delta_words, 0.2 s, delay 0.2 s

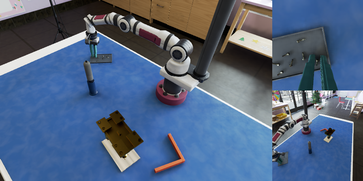R -273 703 993, -6 100 1, -97 -6 23, 11. Camera 724, 2 73 69, 100 -2 0

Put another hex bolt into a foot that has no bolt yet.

R right 1 down 5 away 1
